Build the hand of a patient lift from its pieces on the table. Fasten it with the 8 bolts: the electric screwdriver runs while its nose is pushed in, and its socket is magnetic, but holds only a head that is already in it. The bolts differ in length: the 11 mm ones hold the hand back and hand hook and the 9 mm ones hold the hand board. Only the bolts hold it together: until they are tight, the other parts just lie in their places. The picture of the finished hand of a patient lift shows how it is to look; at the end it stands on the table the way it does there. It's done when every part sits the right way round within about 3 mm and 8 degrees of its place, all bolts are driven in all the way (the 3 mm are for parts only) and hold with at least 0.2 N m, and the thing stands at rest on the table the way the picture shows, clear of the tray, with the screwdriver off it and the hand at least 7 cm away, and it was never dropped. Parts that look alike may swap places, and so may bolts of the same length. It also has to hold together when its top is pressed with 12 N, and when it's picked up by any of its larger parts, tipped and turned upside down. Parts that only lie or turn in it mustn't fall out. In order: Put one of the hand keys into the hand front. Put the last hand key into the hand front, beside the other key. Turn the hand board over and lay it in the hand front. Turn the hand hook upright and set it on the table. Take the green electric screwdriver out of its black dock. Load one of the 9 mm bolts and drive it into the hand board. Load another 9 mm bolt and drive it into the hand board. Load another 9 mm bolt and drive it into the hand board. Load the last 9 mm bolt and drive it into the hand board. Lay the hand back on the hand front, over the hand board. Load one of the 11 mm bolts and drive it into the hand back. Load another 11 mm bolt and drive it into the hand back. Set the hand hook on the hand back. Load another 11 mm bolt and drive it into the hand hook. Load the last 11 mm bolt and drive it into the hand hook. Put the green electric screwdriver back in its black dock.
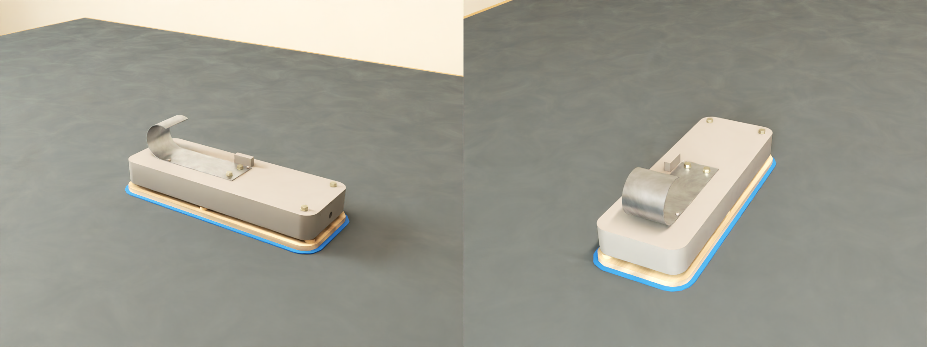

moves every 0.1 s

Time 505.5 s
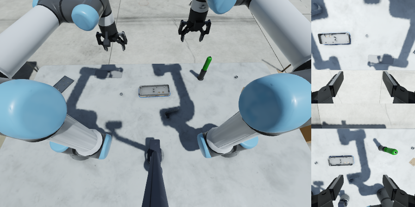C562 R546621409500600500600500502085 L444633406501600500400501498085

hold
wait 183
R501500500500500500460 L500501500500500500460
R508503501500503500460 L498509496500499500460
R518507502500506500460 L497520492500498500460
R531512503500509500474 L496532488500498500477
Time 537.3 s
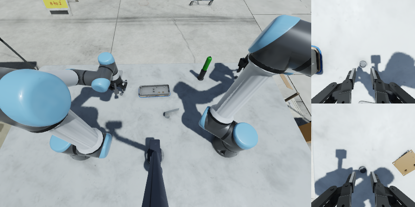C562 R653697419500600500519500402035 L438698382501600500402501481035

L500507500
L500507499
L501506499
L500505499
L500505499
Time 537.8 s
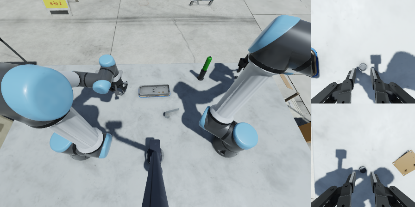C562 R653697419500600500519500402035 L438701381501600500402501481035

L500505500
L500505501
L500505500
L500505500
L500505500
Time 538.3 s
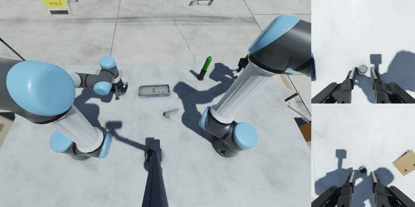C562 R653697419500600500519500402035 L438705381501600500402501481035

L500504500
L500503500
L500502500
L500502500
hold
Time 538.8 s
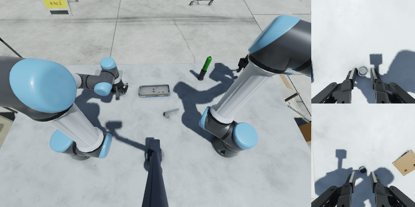C562 R653697419500600500519500402035 L438706381501600500402501481035

L500501501
L500501501
L500502500
hold
L500500500
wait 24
L500499500
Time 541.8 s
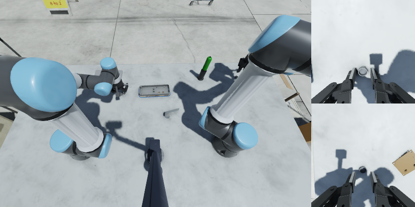C562 R653697419500600500519500402035 L438706382501600500402501481035

L500497499
L500496499
L500496500
L500498500500500501500
L500499500
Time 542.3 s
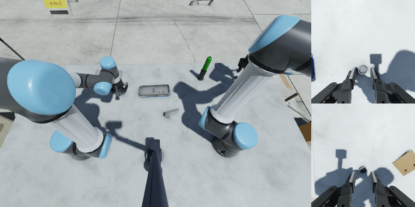C562 R653697419500600500519500402035 L438705381500600500402500481035

hold
hold
L500500500500500500485
hold
hold
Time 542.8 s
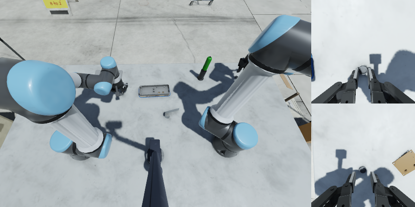C562 R653697419500600500519500402035 L438705381500600500402500481020

hold
L500500500500500500493
hold
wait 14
L500496500
L500487500
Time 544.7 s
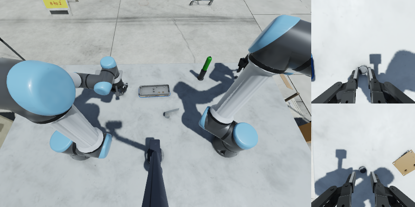C562 R653697419500600500519500402035 L438704381500600500402500481020

L505478501500501500500
L512472501500502500500
L524476500499504500500
L539486502499507500500
L550494503500509500500
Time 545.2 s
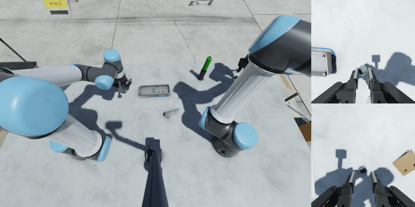C562 R653697419500600500519500402035 L449693382500600500401500487020

L553496502500509499500
L553496501500509499500
L554497502500509499500
L552498503500509499500
L552498503500510498500
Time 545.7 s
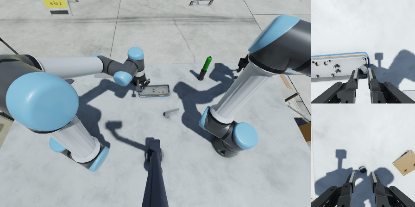C562 R653697419500600500519500402035 L477691383499600500400499504020

L552497502500510498500
L552496502500509499500
L546500502500508499500
L536507501500507499500
L523514500500505499500
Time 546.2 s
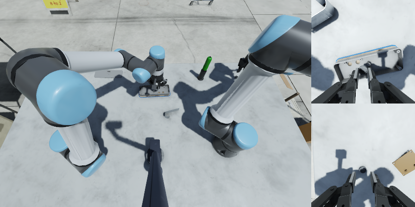C562 R653697419500600500519500402035 L503690384500600500402500520020

L511517501
L504514501
hold
hold
L499500500
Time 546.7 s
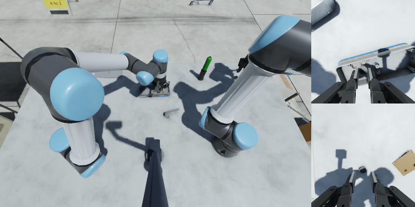C562 R653697419500600500519500402035 L506696384500600500402500522020

hold
hold
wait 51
L500502500
L500509501499500500500
L500514501498500500500
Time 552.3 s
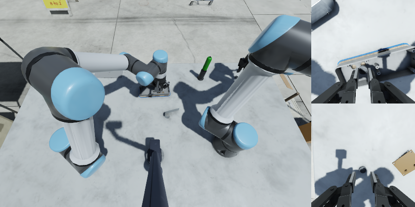C562 R653697419500600500519500402035 L505697384500600499402500522020

L500513500
L501508500
hold
hold
hold
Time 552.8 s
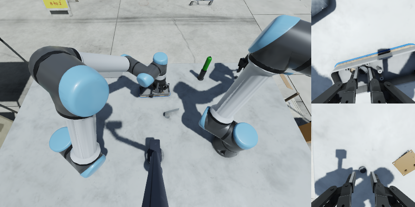C562 R653697419500600500519500402035 L506701384500600498402501522020

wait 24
L500501500499500500500
hold
L499502501
hold
L500502501
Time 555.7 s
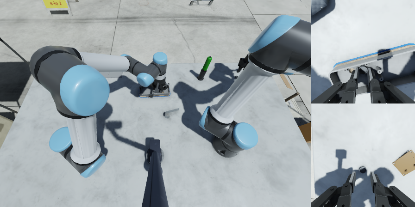C562 R653697419500600500519500402035 L505702384500600497402501522020

L501502501
L500500500
hold
hold
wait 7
L500501501
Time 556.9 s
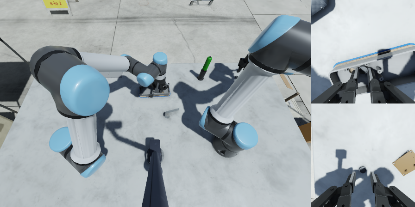C562 R653697419500600500519500402035 L505702384500600497402501522020

hold
L500502501
L500501500
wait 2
L500501499
hold
L501501499
hold
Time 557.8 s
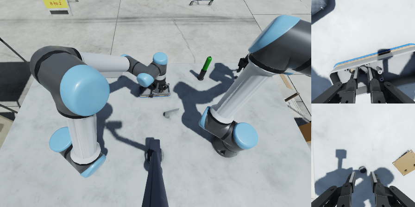C562 R653697419500600500519500402035 L506702384500600497402501522020

L501500501
hold
L501501502
hold
L500501502
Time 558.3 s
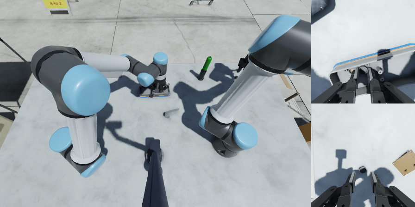C562 R653697419500600500519500402035 L506702384500600497402501522020

hold
L499500502
L498500502
L498500501
L498500500
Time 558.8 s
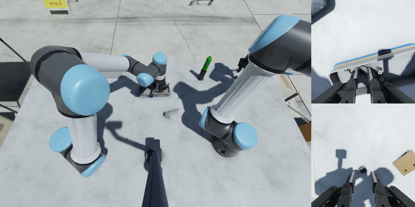C562 R653697419500600500519500402035 L505702384501600497403502522020

L499501499
hold
L500502499
L501502499
L502501500
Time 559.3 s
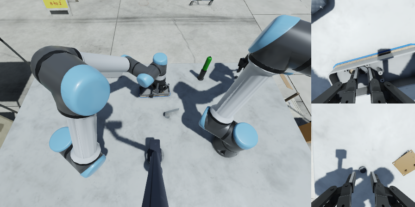C562 R653697419500600500519500402035 L506703384500600498402501522020

L501501501
L500501501
hold
hold
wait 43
L500500501500500500514
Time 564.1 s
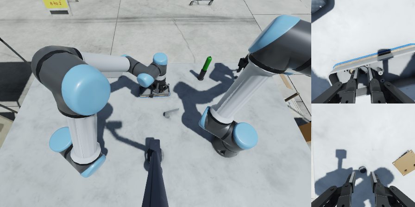C562 R653697419500600500519500402035 L506703384500600497402501522020

L500500501500500500504
hold
hold
hold
L500494499
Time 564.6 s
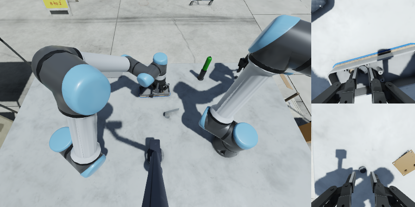C562 R653697419500600500519500402035 L506703384500600497402501522024

L500484498
L499475498
L495471499500501500500
L483473498500502500500
L466478495500503500500
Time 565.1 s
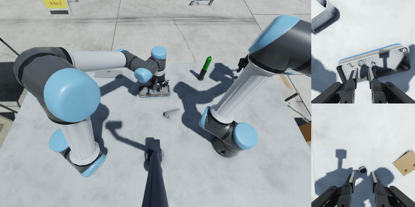C562 R653697419500600500519500402035 L504692384500600498403501523024

L454484494500504500500
L448487495500505500500
L447487496500505501500
L449487496500505501500
L449487494500505501500
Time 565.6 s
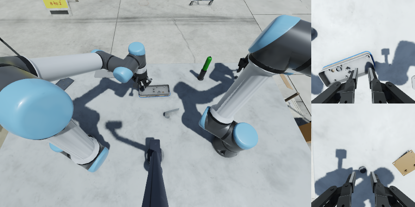C562 R653697419500600500519500402035 L475683381501600499405502532024

L449487492500505501500
L450487492500504501500
L450487493500504501500
L451487493500505501500
L452488493500505502500
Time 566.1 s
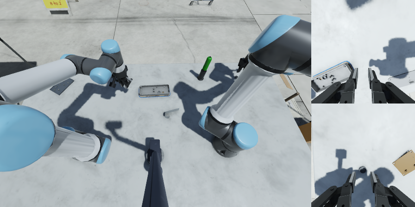C562 R653697419500600500519500402035 L448676377502600500408502540024

L460490495500504502500
L471492497
L483495498500501501500
hold
hold
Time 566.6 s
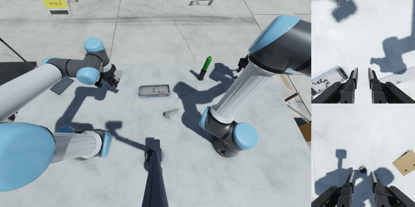C562 R653697419500600500519500402035 L435672375501600501410501544024

hold
hold
hold
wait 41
R500502500
R500505500
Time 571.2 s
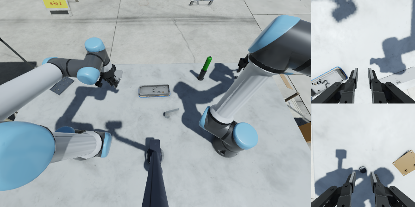C562 R653697419500600500519500402035 L435672375500600500410500544024

R500506500
R501506500
R501506500
R500506500
R500505500
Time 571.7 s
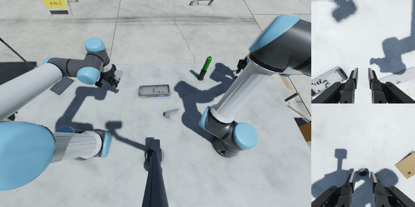C562 R654700419500600500519500402035 L435672375500600500410500544024

R500505500
R500506500
R500506500
R500505500
R500505500
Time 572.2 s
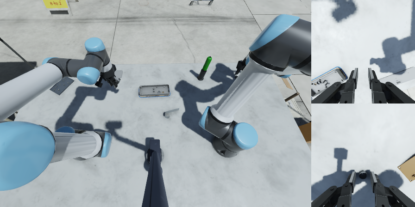C562 R654703419500600500519500402035 L435672375500600500410500544024

R500506500
R500506500
R500504500
R500502500
R500502500
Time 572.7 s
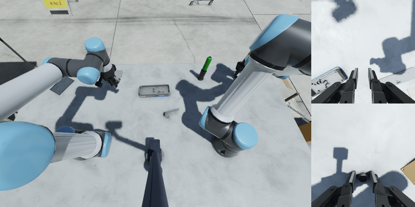C562 R654706419500600500519500402035 L435672375500600500410500544024

R500502501
R500502501
R500502500
hold
R500500500
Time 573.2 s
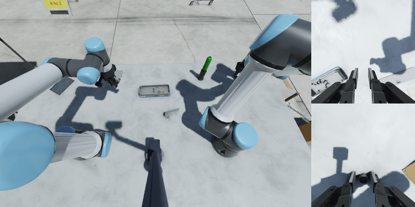C562 R654706419500600500519500402035 L435672375500600500410500544024

hold
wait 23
R500499499
R500497499
R500495500
R501496500
